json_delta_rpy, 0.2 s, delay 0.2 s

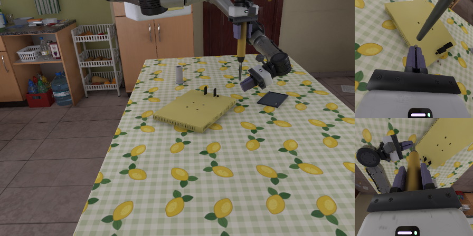R 560 100 331, 0 0 -100, -21 -98 0, 31. L 559 124 116, -24 -86 -44, -97 19 16, 2. Base. Camera 1439 -606 571, -80 38 -47, 45 89 -6

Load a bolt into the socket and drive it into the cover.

{"right": {"grip": 0.00}, "left": {"position": {"x": -0.3, "y": -0.4, "z": 1.9}, "rotation": {"roll": -0.6, "pitch": -1.1, "yaw": -0.7}, "grip": 0.00}}
